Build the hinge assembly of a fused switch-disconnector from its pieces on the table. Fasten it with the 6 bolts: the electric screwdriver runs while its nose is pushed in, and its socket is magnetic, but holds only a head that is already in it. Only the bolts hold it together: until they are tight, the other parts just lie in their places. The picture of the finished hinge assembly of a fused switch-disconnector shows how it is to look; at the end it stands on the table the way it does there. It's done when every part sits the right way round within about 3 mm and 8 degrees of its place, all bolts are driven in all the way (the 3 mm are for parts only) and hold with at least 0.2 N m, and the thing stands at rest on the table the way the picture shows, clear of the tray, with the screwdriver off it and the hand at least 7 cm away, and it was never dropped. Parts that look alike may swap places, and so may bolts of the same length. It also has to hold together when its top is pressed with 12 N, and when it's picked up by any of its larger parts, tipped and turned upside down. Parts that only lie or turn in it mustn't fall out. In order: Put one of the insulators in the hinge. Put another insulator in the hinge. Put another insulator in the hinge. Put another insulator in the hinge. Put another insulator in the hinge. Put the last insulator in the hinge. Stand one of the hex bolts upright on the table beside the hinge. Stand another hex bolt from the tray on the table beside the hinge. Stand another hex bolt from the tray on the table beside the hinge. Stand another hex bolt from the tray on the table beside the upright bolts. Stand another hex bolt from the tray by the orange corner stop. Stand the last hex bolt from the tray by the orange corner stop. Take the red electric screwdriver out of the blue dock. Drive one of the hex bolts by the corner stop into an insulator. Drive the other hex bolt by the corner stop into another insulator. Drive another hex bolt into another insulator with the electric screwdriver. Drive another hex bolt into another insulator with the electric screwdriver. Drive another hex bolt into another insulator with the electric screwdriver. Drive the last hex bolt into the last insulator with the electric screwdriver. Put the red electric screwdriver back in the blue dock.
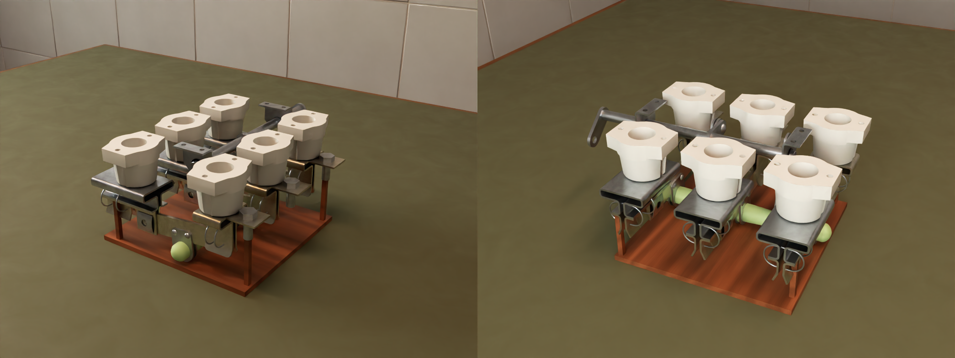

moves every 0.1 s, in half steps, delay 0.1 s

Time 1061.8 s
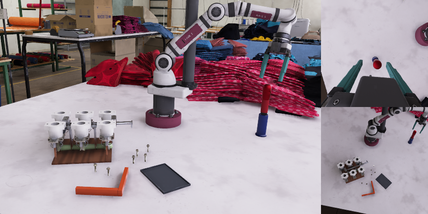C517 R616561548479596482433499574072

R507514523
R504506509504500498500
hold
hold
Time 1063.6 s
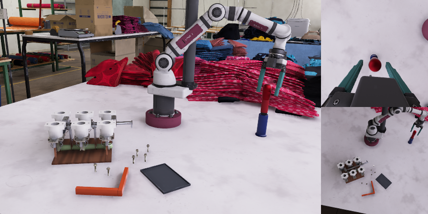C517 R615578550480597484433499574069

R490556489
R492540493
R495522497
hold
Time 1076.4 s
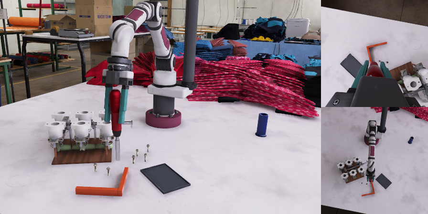C517 R468575451492597478406500535035

R469526505
R489520503
hold
hold
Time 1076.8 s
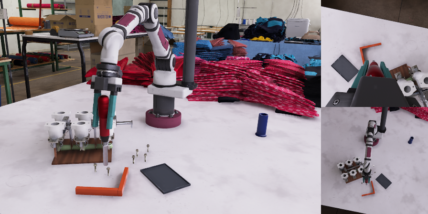C517 R461580452490597477406499534035

hold
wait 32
R503504507
R506510513
R507512516
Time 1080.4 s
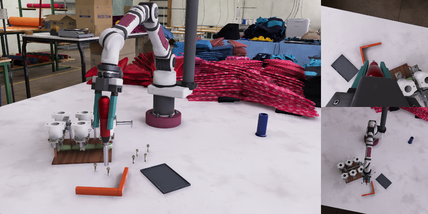C517 R462580453490597476406499534035

R505510515
R502504508
R501500503
hold
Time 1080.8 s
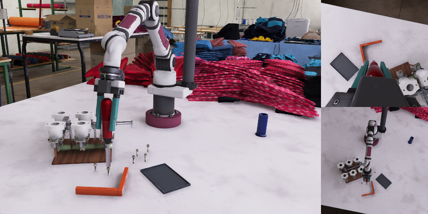C517 R463582455490597477406499534035

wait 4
R500502500
R500504500
R500506500
R500504500
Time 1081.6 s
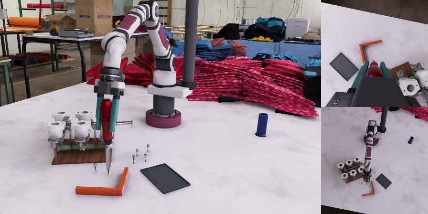C517 R463583455490597477406499534035

hold
R500502500500500500500
hold
hold
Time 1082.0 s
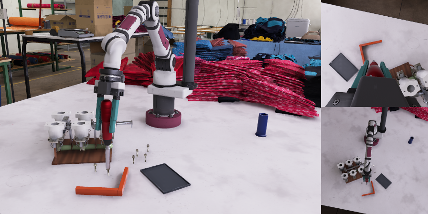C517 R463583455490597476406499534035

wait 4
R502498501
R502494501
hold
hold
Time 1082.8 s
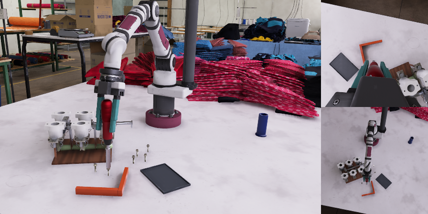C517 R463583455490597476406499534035

R500496500
hold
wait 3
R500500500
R498502499
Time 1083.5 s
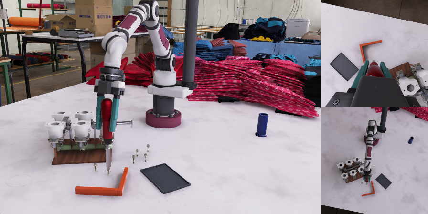C517 R463583455490597476406499534035

R498502499
R500502500
R500502500
hold
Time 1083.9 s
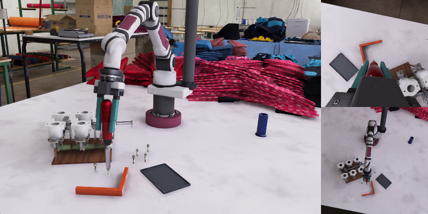C517 R463583455490597476406499534035

hold
hold
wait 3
R500500500500502500500
R499496502500508500500
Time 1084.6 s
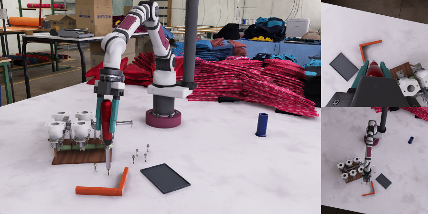C517 R463583455491597477406499534035

R497492501499516502500
R497492501499522502500
R497496501500524500500
hold
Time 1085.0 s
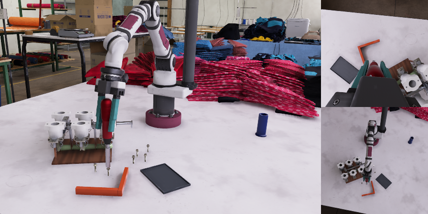C517 R462583455487597478411499546035

R500498500500504500500
hold
hold
hold
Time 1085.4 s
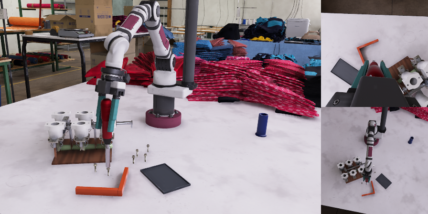C517 R462583455486597478413499550035

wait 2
R502502501
R502504501
R502504501
R500504500
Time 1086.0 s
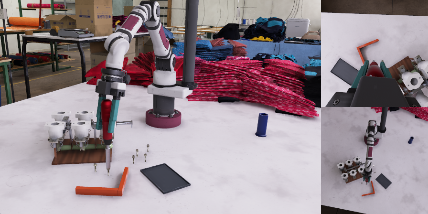C517 R463583455486597478413499550035

hold
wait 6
R499498502500506500500
R499494502500512500500
R499492502500520500500
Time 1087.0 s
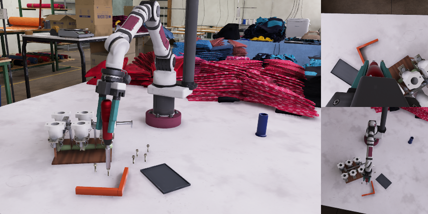C517 R462583455486597479415499552035

R500494500500526500500
R500498500500520500500
R498498499
hold
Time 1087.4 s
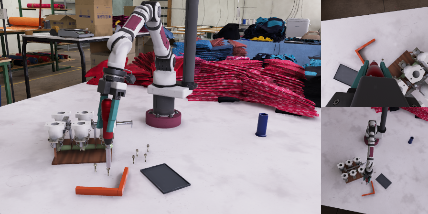C517 R462583455483597481423499564035

hold
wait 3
R501500503
R501502503
R500504500
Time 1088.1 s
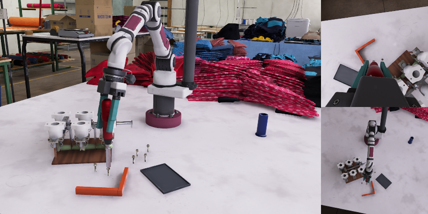C517 R462583456483597481423499564035

R500504500
R500504500
hold
hold
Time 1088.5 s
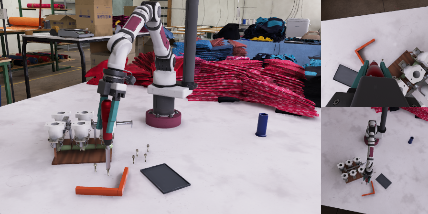C517 R462584456482597481423499564035

hold
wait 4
R502498501501506498500
R502494501501514498500
R498492499500520500500
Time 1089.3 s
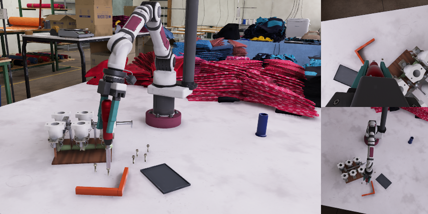C517 R462583456482597482425499566035

R497496501500524500500
R499498502500518500500
R499498502500508500500
hold
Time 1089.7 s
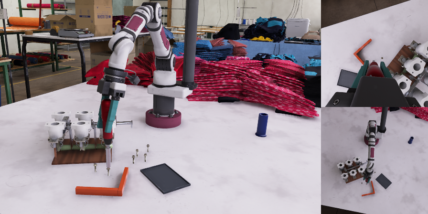C517 R462583456480597484435499576035

hold
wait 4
R500502500
R500504500
R500506500
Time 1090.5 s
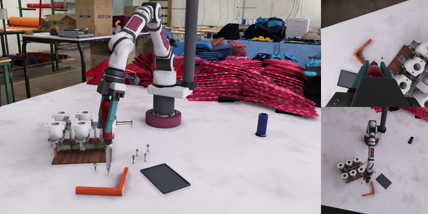C517 R462583456480597484435499576035

hold
R501504498
hold
hold
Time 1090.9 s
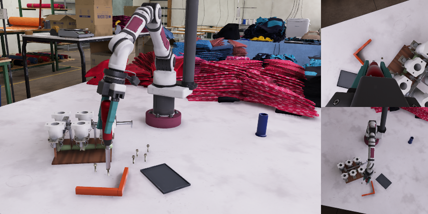C517 R462584455480597484435499576035

hold
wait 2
R500500500
R500492500
R498486499498504499500
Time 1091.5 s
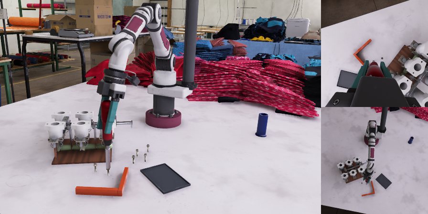C517 R462583455480597485435499576035

R492482498500512500500
R489484496500518500500
R487488495500520500500
R489490496500520500500
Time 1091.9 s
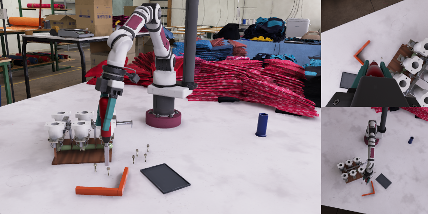C517 R461581455479597486441499581035

hold
hold
hold
hold
